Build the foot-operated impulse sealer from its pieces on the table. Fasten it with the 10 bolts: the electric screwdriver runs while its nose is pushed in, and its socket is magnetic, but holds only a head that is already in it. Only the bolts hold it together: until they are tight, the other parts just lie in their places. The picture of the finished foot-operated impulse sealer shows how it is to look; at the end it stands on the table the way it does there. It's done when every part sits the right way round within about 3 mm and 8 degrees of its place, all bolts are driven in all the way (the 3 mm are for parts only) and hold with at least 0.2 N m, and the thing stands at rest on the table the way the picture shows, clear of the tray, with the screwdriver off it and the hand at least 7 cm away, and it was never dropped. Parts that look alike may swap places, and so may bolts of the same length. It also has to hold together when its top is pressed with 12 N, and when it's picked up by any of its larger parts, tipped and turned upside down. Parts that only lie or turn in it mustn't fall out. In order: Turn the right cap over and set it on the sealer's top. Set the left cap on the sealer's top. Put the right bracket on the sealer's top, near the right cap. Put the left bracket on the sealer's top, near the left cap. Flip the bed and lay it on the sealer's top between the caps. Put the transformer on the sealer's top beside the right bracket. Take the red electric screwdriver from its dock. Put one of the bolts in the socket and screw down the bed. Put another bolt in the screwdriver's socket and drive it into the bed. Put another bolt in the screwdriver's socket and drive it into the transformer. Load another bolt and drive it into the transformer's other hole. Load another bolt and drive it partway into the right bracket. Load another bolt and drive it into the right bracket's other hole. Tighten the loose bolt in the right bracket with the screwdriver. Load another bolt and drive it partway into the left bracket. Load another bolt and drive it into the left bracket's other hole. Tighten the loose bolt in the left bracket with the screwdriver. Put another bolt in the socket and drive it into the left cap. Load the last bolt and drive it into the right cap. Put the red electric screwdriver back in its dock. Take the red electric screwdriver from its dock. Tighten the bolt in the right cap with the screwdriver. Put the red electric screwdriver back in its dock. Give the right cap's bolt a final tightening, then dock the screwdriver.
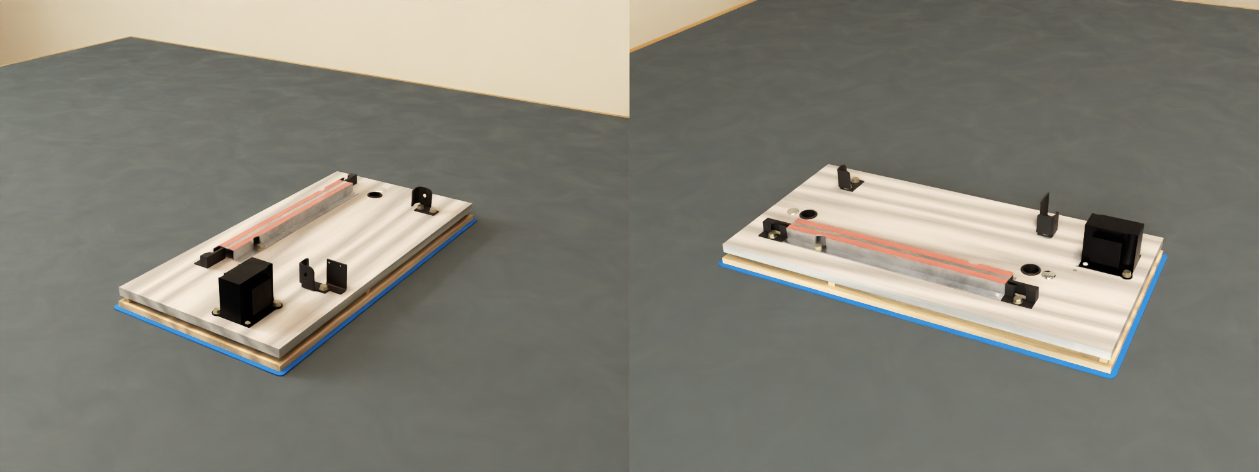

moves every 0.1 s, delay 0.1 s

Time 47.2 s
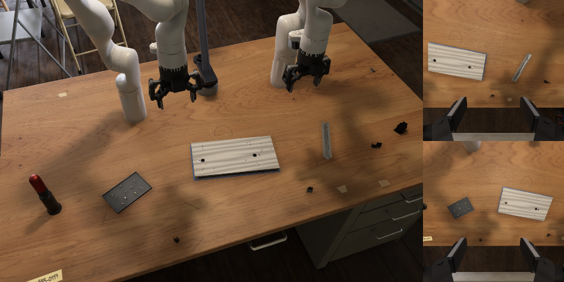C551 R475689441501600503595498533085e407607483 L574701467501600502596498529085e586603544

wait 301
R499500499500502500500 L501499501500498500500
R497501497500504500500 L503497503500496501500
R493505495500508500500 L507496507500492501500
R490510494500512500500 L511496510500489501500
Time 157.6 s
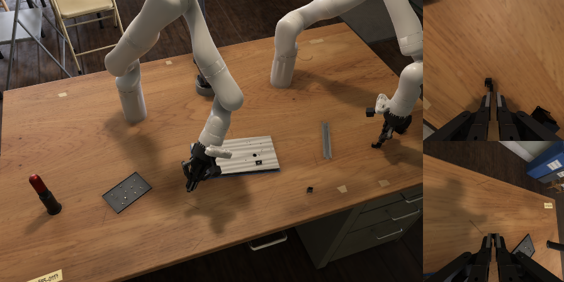C551 R481752411461578451419445478006e474625473 L663768472499600502539498592008e635630520

R503500512493515492500
R503500512493515492500
R503501512493515492500
R504500512493515492500
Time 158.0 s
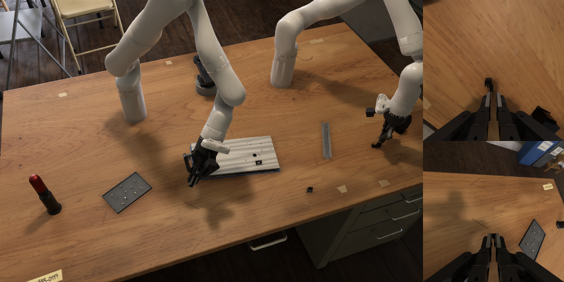C551 R482753417459578452411455502006e476624478 L663768472499600502539498592008e635630520

R504501513493515492500
R503501512493515492500
R502502512493515492500
R502502512493515492500
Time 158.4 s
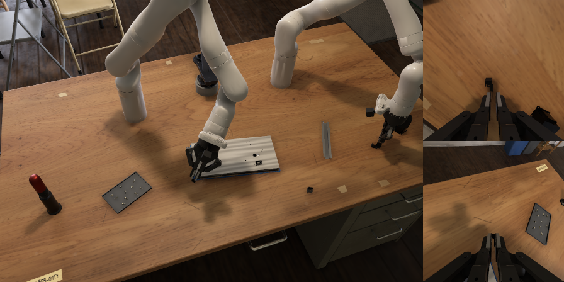C551 R484753422458578453409468527006e479624483 L663768472499600502539498592008e635630520

R502503513494515493500
R503503512494516493500
R503503512493516493500e507503507
R503502512493515493500
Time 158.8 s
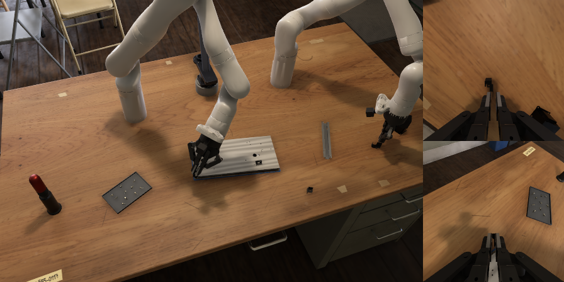C551 R485754428456578455415482550006e482625487 L663768472499600502539498592008e635630520

R503503512493515494500
R503504512493516494500
R504504512493517494500
R504504512494517495500
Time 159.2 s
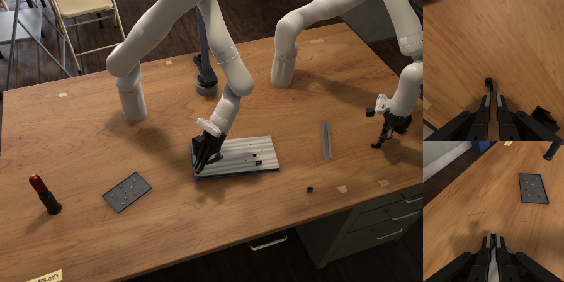C551 R486756433454577457429496570006e486627491 L663768472499600502539498592008e635630520

R504504511494517496500
R503505511494517498500
R503507510495517500500
R503508510497517502500
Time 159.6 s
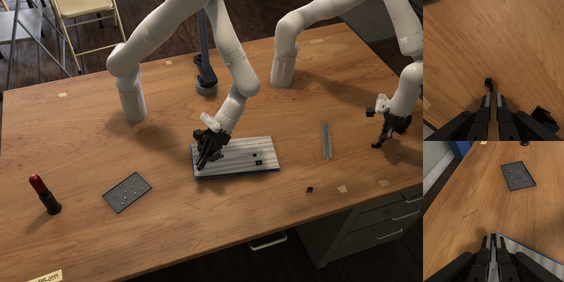C551 R488758438448576462449508585006e491630494 L663768472499600502539498592008e635630520

R503509508498517505500
R503509507500516508500
R503511506502515510500
R503511504504513511500
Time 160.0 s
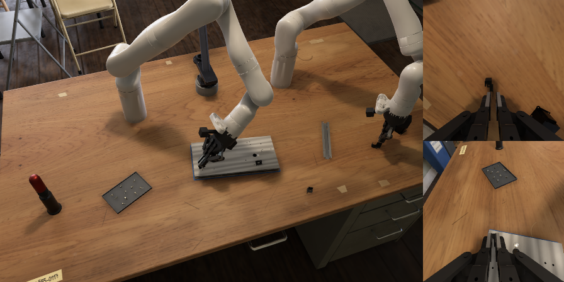C551 R490761442435571474470508595006e500641492 L663768472499600502539498592008e635630520

R501511502505511511500
R500510501505509510500
R500508501504506507500
R500505500502503504500
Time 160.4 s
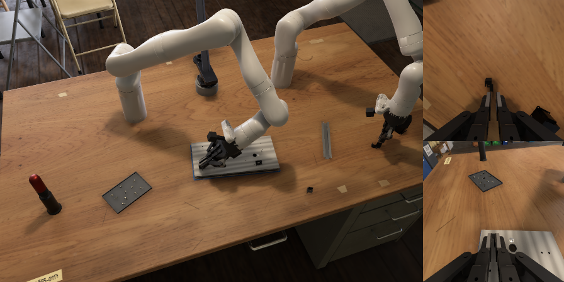C551 R491765444422562489486499599006e509657485 L663768472499600502539498592008e635630520

hold
hold
R500500500
hold
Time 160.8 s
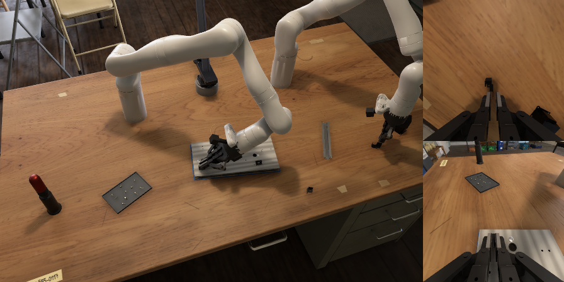C551 R491766444420559493489497599006e510661483 L663768472499600502539498592008e635630520

hold
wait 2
R500500500500501500500
hold
hold
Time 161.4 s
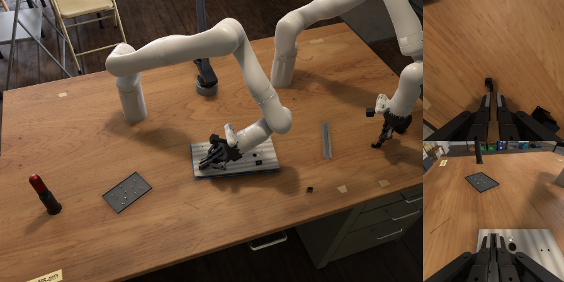C551 R491766444420559493489497599006e510661483 L663768472499600502539498592008e635630520

hold
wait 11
R500502500500501500500
R500503500
R500504500500501500500
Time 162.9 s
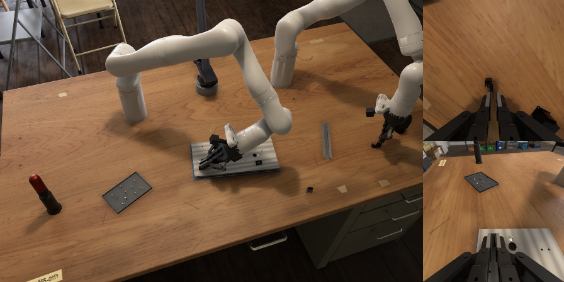C551 R491767444420559494490497599006e510661482 L663768472499600502539498592008e635630520

R500503500
R499503501
R499503501
hold
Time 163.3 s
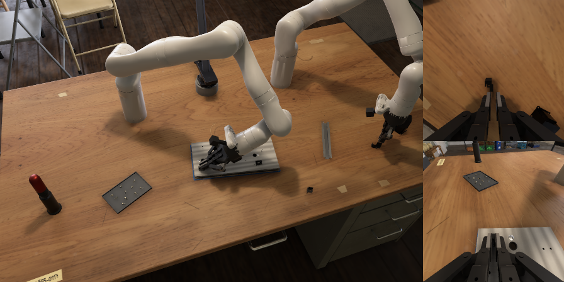C551 R491768444420559494491497600006e511662482 L663768472499600502539498592008e635630520

R500502500
R500503500
R500504500
R500500500
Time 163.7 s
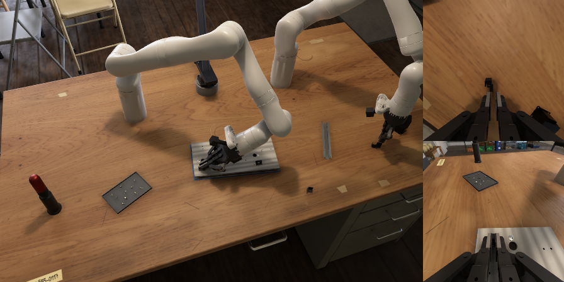C551 R491768444419559494491497600006e511663482 L663768472499600502539498592008e635630520

hold
hold
hold
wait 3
R500500500500500500514
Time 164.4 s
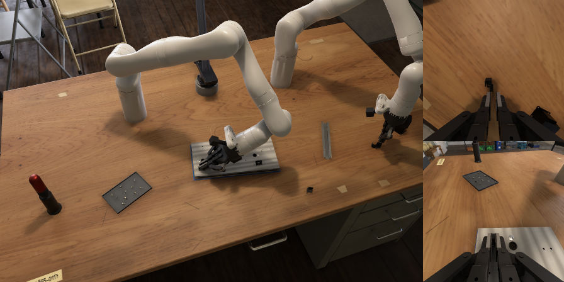C551 R491768444420559494491497600006e511662482 L663768472499600502539498592008e635630520

R500500500500500500508
hold
hold
hold
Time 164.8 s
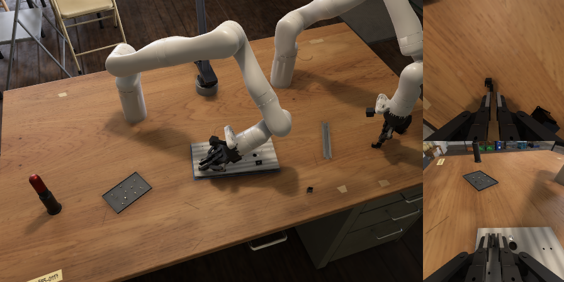C551 R491768444420559494491497600014e511662482 L663768472499600502539498592008e635630520

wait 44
R501499500 L500501500
R502498500 L500503499
R505496501 L500506499
R507494501 L500509499500501500500
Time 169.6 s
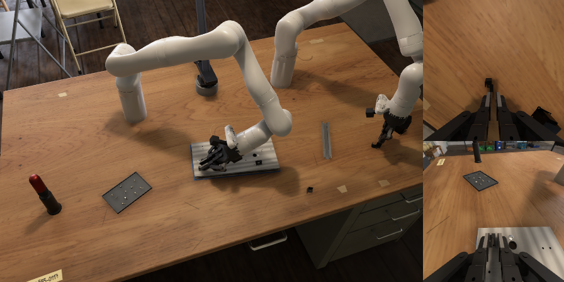C551 R491768444420559494491497600014e511662482 L663769472499600502539498592008e636630520

R509492501 L500510500
R510490501 L500511500
R509491501 L501510500
R507493501 L500509500
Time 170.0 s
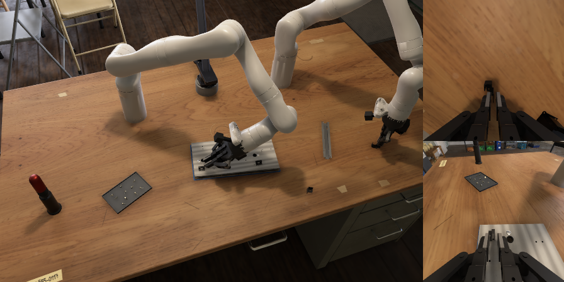C551 R496764445420559494491497600014e511662483 L664773472499600502540498592008e637632518

L500506500
R502499500 L499503500
hold
hold
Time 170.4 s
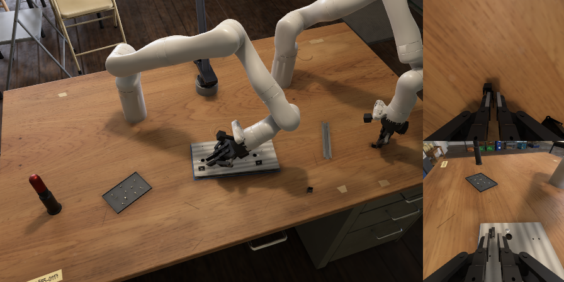C551 R497763445420559494491497600014e511662483 L664775472499600502540498592008e638634517

hold
hold
hold
L500500500499500500492
hold
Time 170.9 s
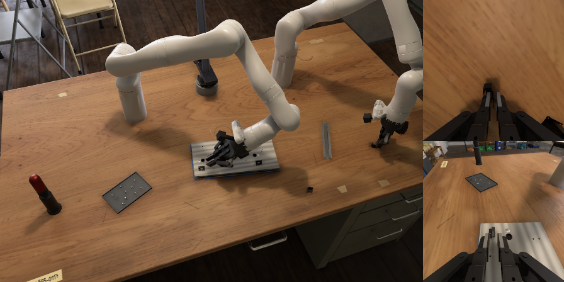C551 R497763445420559494491497600014e511662483 L663775472499600502540499592008e638634517

hold
hold
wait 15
R500499500
R500495499500500498500 L500498500
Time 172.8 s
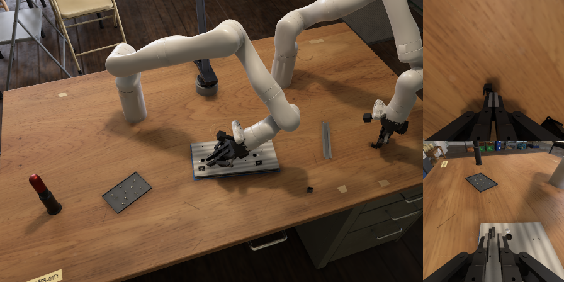C551 R497763445420559494491497600014e511662483 L663775472499600501540499592000e638634518

R499490498501499495500 L499495500
R496482496502499492500 L497489500500497500500
R491476495503498489514 L493484500501494500500
R484471492504498485500 L486479500501490500500
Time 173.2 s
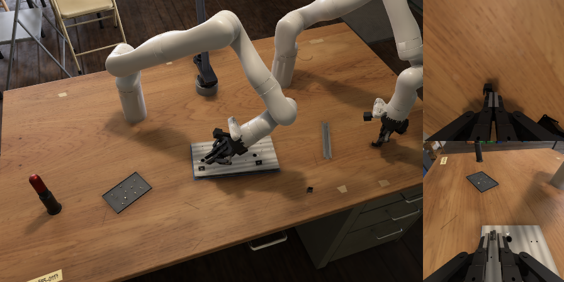C551 R495758444425566494489496599014e507655483 L663772472499600502537499593000e637632518

R476471490505497483516 L478476499500486500500
R469473487505497483500 L470477501500483500500
R466477487504496483500 L464480502500482500500
R462481486504497483500 L460483502500482500500
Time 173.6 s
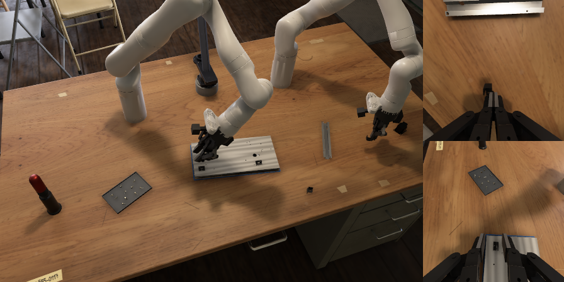C551 R485746439443582496483493598030e487631482 L652763473499600501516499599000e628624520

R461485487504497483500 L459485501500482500500
R461488486503496483500 L459489501500482501500
R464490486503496483500 L460491501500482501500
R466492487503497485500 L461494502501483501500
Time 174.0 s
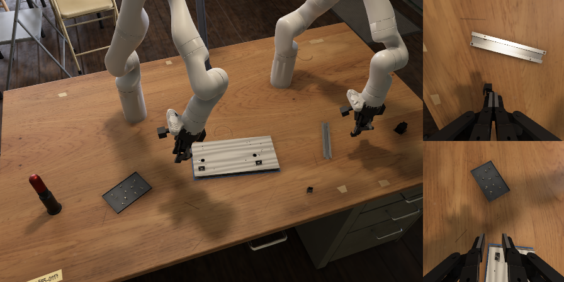C551 R468740434465594498476493597030e460614482 L634757474498600501489499599000e614617521

R468494488502497486500e454486501 L463495501500484500500
R470496490502497487500 L464496501500484500500
R472497491502498488500 L462496499500483500500e469493498
R476499493501498490500 L459497499500482501500
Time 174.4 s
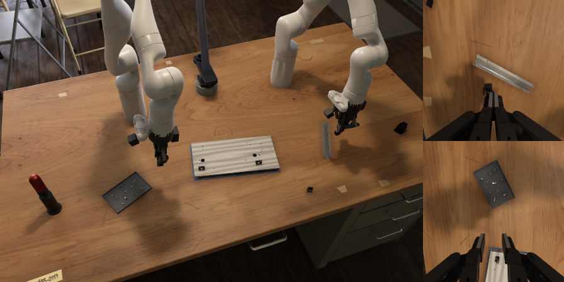C551 R455738429485599500470496595030e441608483 L617755475498600500464499593000e603613522

R481500494501498492500 L458498501500483500500e468494499
R486500495501499494500 L459499501500483500500e463495499
R490500497500500496500 L458500502500482500500e458497497
R494500498500500498500 L458500501500481500500e456498499
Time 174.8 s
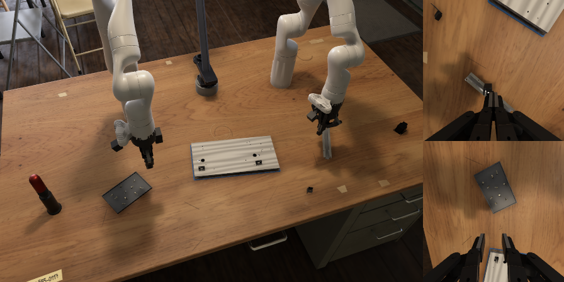C551 R447738427496600501468498595030e432606483 L599754476498600500441499581000e588611521

L457500500500481500500e455500500
L457500500500482500500e454502501
R500500499 L457502501500483500500e455503502
L458503501500483500500
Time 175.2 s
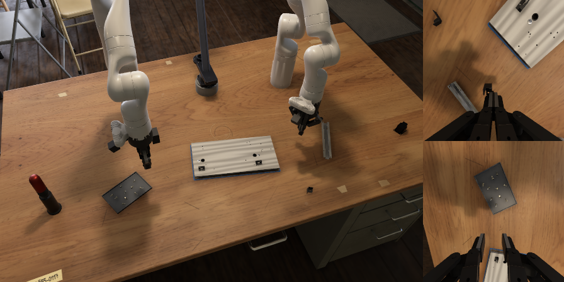C551 R446738427497600501468498595030e431606483 L580754476498600499421499561000e569611521

L459504501500483500500
L460504501500483500500
L459506501500483500500
L458507500500482500500
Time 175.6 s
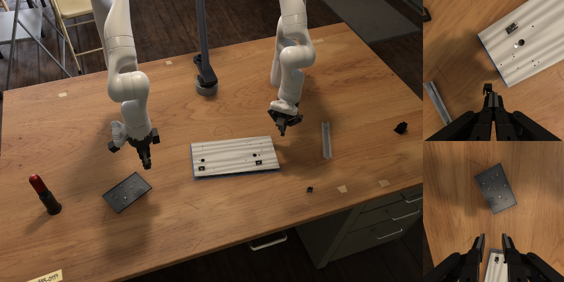C551 R446738426497600501468498595030e431606483 L561756477499600498408499538000e555612523

L458510500500482501500e468509501
L460512500500482501500
L464515501500483500500
L468516500499484500500
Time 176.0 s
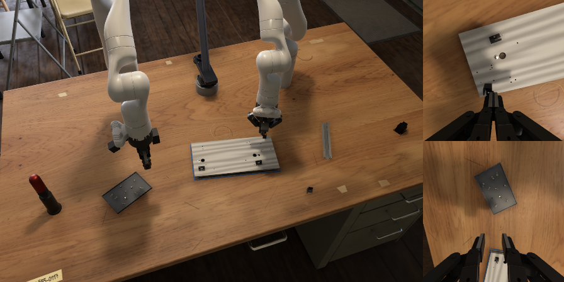C551 R446738426497600501468498595030e431606483 L543760477499600498401499512000e542616524

L475516500499486501500
L482514500500489501500
L489511500500493501500
L493507500500496500500
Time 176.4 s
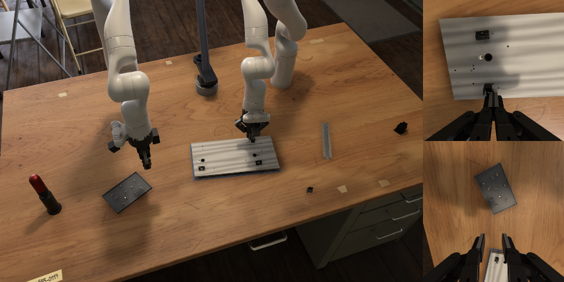C551 R446738426497600501468498595030e431606483 L533767477499600498400499493000e532621522

L497503500
L499501500500499500500
hold
hold
hold
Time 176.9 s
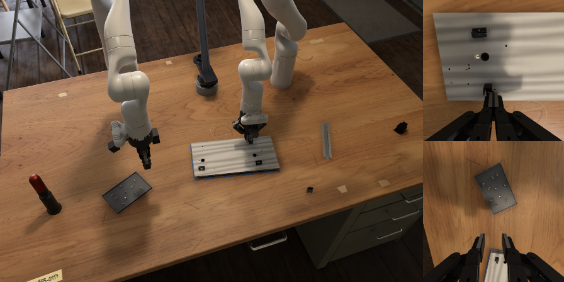C551 R446738426497600501468498595030e431606483 L531768477499600497400499490000e530623522

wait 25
L500501501
L500503501
L499504501501500500500
L500504501
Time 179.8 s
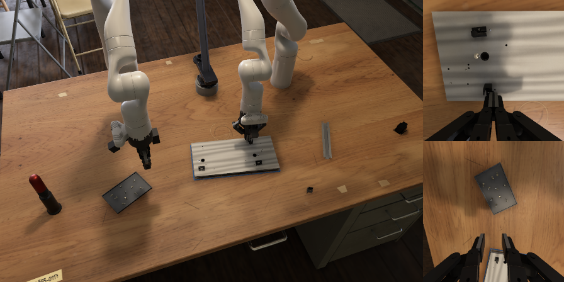C551 R446738426497600501468498595030e431606483 L531769477499600497400499490000e530623522

L500503500
L500503500
L499503500
L500503501
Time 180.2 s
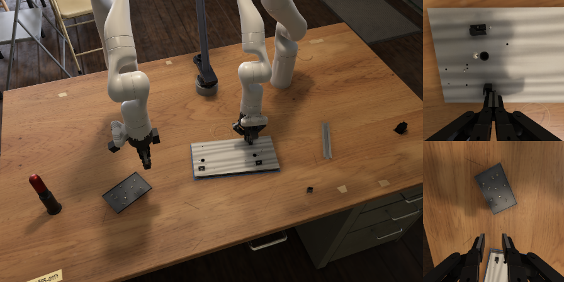C551 R446738426497600501468498595030e431606483 L531771477499600498400499490000e530624520

L500502501
L500502501
L500500500
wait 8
L500500501500500500514
L500500501500500500503
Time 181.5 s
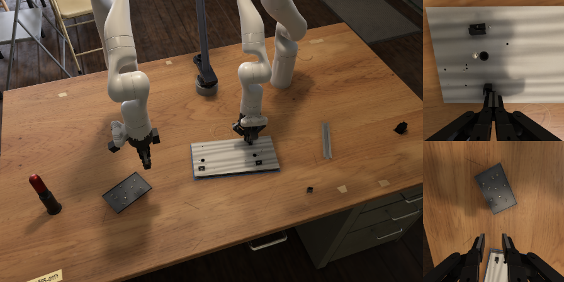C551 R446738426497600501468498595030e431606483 L531771477499600498400499490000e530624520

hold
hold
hold
hold
